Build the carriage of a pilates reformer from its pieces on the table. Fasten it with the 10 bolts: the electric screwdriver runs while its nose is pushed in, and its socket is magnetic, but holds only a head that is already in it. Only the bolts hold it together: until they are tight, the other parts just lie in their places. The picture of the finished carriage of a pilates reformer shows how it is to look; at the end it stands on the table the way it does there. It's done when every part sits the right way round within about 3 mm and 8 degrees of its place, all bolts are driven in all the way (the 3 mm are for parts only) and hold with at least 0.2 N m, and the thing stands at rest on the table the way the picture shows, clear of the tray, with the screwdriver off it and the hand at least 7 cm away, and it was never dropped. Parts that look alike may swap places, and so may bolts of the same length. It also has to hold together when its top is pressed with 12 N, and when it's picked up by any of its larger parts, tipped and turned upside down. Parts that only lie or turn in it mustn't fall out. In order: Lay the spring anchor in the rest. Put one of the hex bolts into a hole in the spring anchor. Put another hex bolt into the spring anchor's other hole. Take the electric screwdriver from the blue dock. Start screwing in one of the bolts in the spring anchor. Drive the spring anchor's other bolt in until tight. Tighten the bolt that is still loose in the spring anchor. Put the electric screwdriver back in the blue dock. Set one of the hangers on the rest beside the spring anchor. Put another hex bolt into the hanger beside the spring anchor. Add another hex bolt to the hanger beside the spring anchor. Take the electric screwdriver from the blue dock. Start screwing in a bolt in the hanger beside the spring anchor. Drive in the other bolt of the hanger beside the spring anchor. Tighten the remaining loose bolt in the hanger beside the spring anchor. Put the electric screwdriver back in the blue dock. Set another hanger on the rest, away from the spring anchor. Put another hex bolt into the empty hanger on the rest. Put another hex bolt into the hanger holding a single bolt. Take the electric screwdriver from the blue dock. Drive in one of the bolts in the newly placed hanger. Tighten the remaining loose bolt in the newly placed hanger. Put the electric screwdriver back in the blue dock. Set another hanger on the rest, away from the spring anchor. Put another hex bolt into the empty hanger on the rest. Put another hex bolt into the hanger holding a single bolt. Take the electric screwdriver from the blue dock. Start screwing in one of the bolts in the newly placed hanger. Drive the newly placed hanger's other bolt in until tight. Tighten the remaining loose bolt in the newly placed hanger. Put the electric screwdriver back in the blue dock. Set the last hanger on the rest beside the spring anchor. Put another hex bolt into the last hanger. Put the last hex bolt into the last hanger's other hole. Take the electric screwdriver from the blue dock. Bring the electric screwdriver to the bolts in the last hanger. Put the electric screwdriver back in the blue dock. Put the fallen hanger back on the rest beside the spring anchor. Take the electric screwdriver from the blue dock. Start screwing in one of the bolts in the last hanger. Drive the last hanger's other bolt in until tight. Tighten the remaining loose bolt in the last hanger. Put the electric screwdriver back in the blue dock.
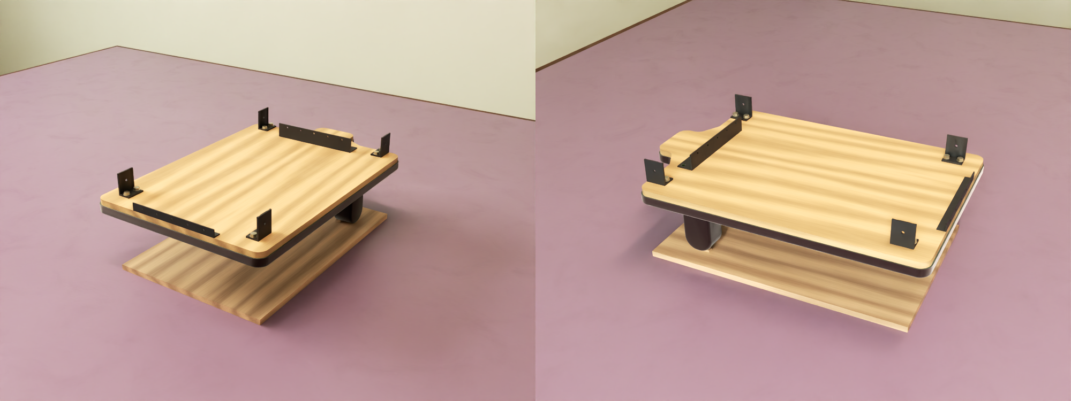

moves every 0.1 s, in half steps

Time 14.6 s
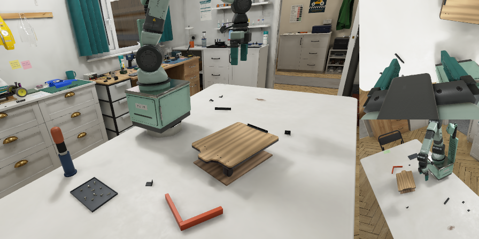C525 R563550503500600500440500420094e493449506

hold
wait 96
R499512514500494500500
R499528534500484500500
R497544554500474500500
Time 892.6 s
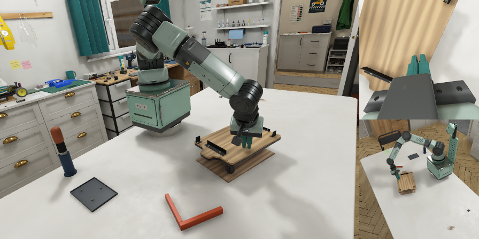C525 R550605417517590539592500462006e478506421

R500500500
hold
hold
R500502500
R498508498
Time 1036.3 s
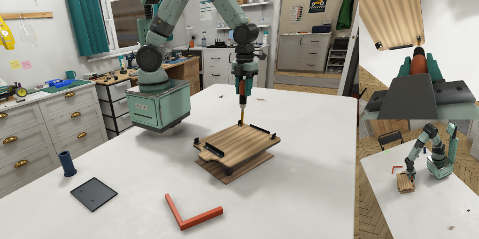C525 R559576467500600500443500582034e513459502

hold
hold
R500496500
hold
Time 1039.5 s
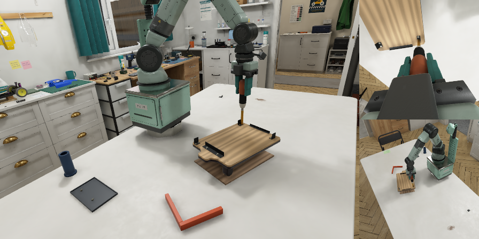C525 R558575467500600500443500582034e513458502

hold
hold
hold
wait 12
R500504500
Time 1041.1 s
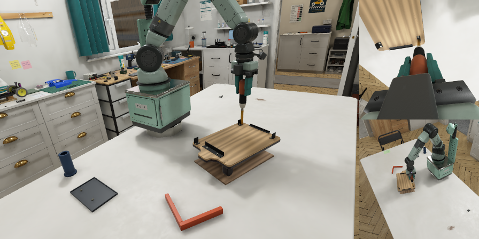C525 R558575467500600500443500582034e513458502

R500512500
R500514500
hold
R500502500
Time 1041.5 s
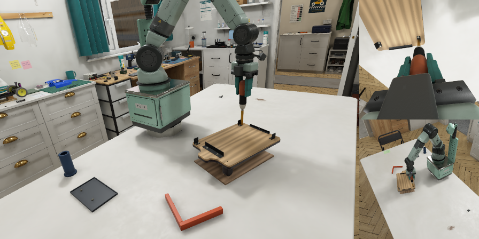C525 R559576467500600500442500582034e514459502

R500494500
R500492502
hold
hold
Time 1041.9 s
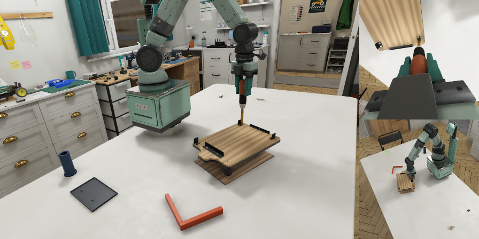C525 R558575467500600500443500582034e513458502

R500496500
hold
hold
hold
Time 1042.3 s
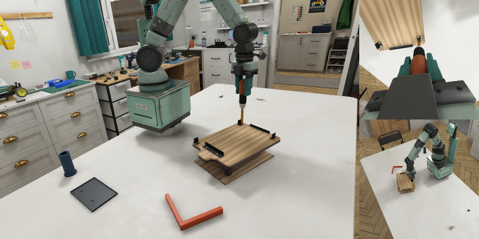C525 R558575467500600500443500582034e513458502

hold
hold
hold
hold
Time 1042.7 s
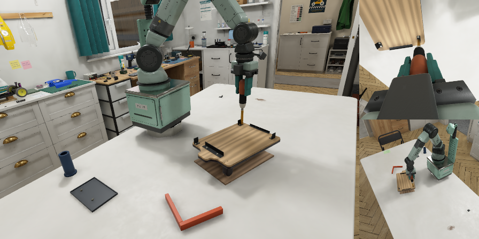C525 R558575467500600500443500582034e513458502

hold
hold
hold
hold
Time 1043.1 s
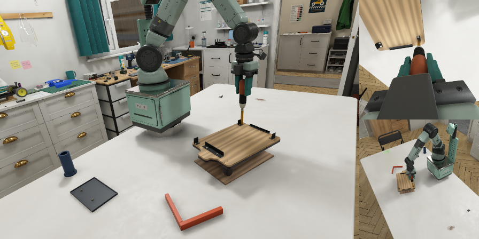C525 R558575467500600500443500582034e513458502

hold
hold
hold
hold
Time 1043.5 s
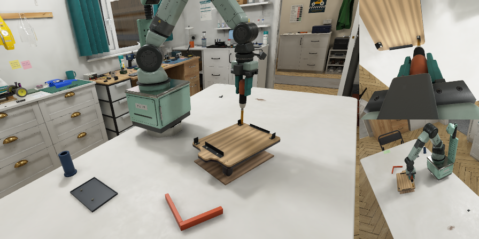C525 R558575467500600500443500582034e513458502

hold
R500498500
hold
R500496500502498500500
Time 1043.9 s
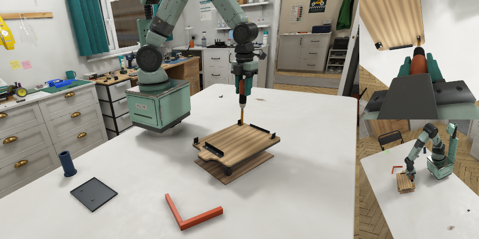C525 R558575467500600500443500582034e513458502

R500494500502496500500
R500494500500496500500
hold
R500496500500502498500
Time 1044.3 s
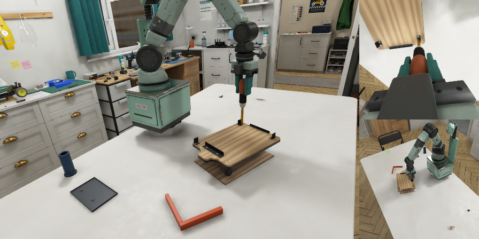C525 R558574467500600500441500581034e513458502

R500498500500506500500
R500498500500504500500
hold
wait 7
R500496500
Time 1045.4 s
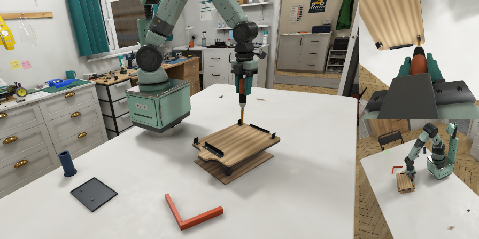C525 R558574467500600500443500582034e512458502

R500486500
R496478496
R486484479
R477494466
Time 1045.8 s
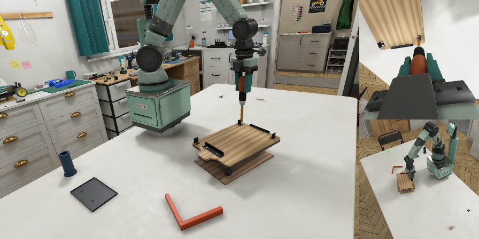C525 R557571465500600500443500582034e510457502

R481498472
hold
hold
hold
hold
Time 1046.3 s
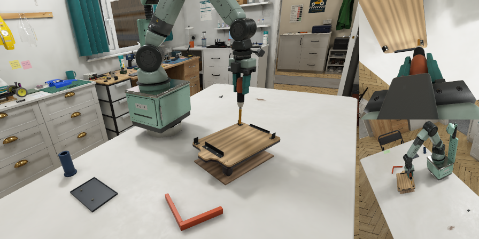C525 R555571462500600500443500582034e509456500

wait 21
R500500504
R501502510
R503504514
R503504514
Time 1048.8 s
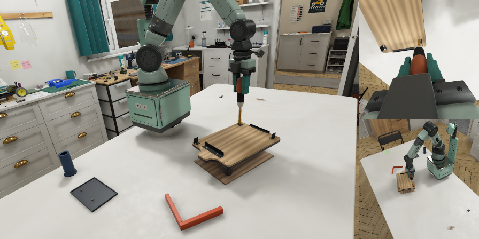C525 R555572464501600500443500582034e510456501

R503504510
R501506506
hold
R500502500
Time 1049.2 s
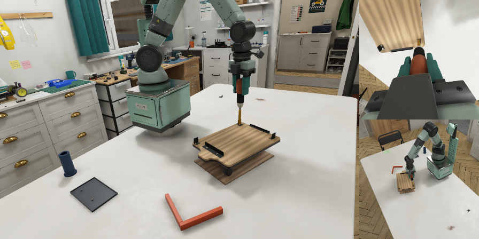C525 R555573465500600500443500582034e510457501

R500502498
R500506498
R500508500
R500510500
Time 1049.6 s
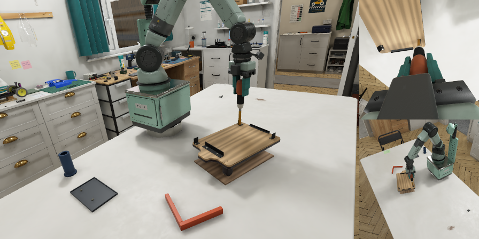C525 R555575465500600500443500582034e511457501

hold
hold
hold
R500500500
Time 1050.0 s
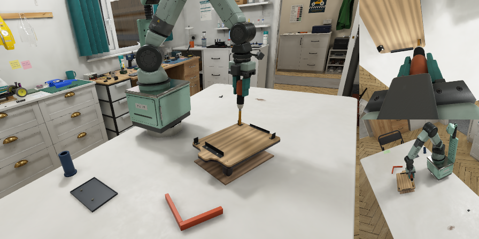C525 R555575465500600500443500582034e511457501

R500498500
R500498500
hold
hold
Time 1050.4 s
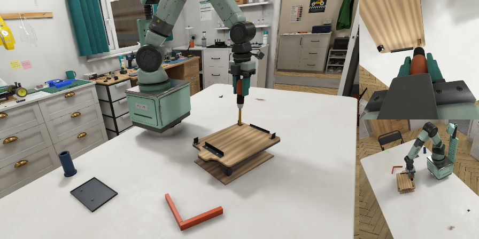C525 R555574465500600500443500582034e511457501

hold
hold
hold
hold
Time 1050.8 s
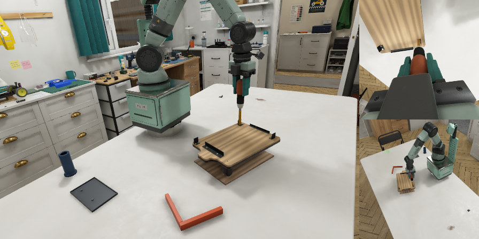C525 R555574465500600500443500582034e511457501

hold
hold
R500502500
R500510502
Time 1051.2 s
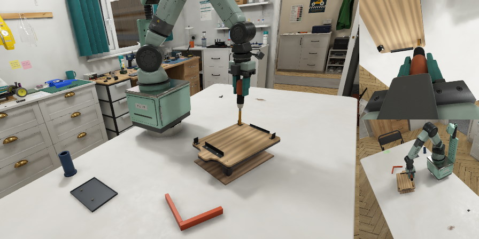C525 R555574465500600500443500582034e511457501

R500512502
R500510502
hold
hold
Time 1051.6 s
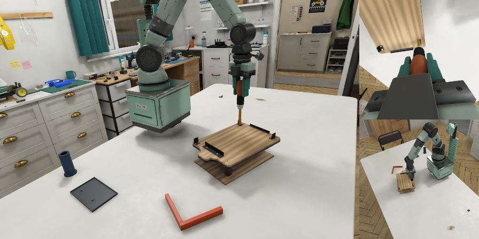C525 R556575465500600500443500582034e512458501

hold
hold
R500504500
R500496500
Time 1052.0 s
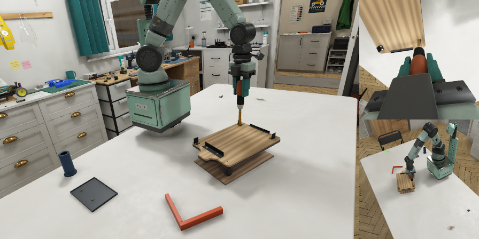C525 R556575465500600500443500582034e512458501

R500494502
R500496502
hold
R500498500
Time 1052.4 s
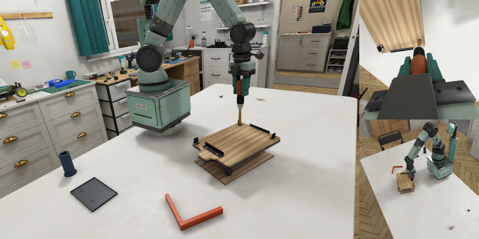C525 R555574465500600500443500582034e511457501

hold
hold
hold
hold
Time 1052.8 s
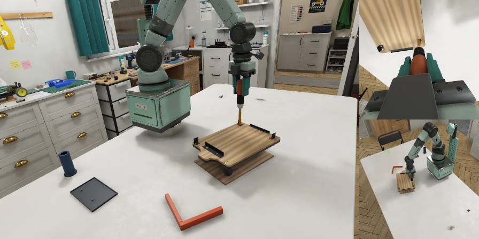C525 R555574465500600500443500582034e511457501

hold
hold
hold
hold
